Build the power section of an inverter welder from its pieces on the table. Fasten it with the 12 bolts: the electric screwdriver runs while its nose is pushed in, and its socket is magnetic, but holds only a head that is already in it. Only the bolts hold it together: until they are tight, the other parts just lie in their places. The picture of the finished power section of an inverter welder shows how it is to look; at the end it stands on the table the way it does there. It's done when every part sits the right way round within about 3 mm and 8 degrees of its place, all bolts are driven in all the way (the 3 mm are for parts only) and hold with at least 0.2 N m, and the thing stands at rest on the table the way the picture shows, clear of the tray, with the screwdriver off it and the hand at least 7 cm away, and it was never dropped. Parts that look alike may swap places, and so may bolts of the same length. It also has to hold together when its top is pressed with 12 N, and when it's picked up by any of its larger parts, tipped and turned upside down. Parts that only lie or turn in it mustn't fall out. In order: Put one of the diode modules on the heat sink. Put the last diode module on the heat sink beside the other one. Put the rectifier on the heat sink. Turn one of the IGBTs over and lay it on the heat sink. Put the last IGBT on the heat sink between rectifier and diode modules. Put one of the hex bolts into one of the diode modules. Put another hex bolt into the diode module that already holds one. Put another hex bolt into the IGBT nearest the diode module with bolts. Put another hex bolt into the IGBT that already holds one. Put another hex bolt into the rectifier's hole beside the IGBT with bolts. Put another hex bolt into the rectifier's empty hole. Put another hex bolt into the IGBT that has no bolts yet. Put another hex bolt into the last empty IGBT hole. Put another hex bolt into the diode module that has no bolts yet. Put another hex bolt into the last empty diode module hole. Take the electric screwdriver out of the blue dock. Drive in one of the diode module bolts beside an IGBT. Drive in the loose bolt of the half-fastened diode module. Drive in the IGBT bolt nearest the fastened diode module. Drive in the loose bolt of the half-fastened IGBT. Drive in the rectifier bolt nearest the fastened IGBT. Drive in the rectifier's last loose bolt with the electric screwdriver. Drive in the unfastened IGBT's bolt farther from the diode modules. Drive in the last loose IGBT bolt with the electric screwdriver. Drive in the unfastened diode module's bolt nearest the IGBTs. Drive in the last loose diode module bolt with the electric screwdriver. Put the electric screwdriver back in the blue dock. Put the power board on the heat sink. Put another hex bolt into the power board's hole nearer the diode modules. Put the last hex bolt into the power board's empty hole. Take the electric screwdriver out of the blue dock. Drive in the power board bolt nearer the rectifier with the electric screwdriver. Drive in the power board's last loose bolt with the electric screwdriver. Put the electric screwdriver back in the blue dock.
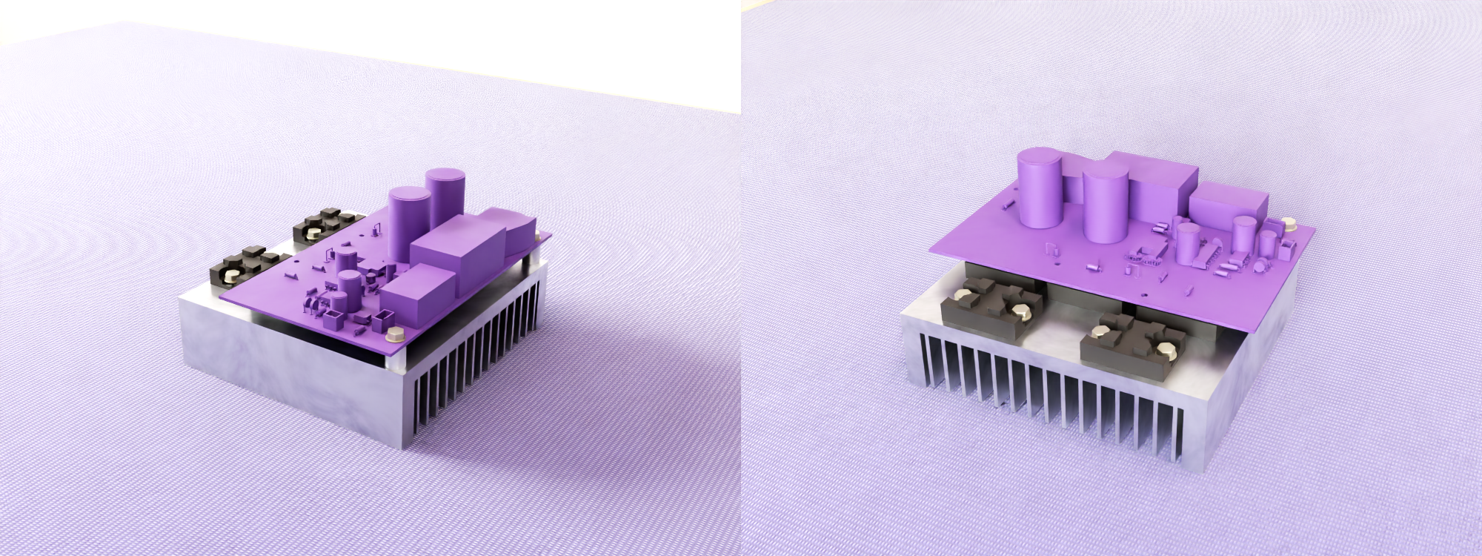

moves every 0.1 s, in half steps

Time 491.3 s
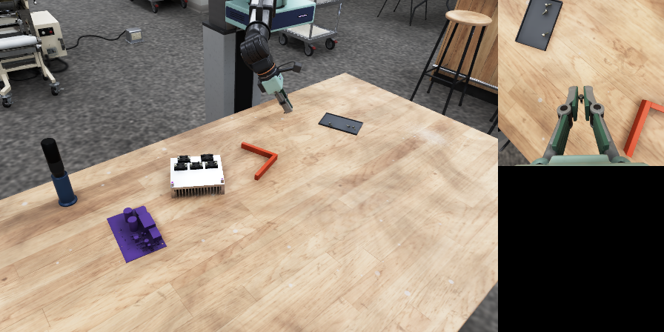C537 R537647529553585501490508401008e506596551

R380500414492500461500
R377498416492500461500
R378496415493500463500
R380496414493498463500
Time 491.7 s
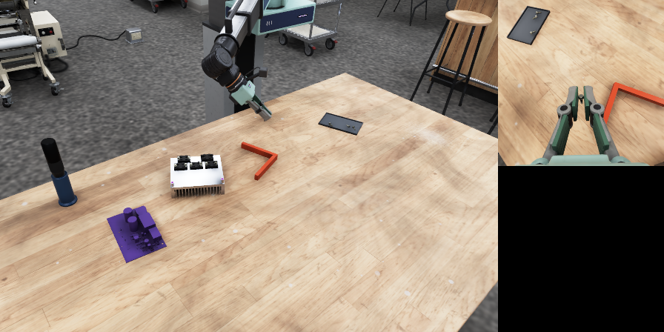C537 R516647514571570498492505400008e481603538

R379496408493498463500
R377496404493498463500
R377496404493498463500
R376496407493498463500
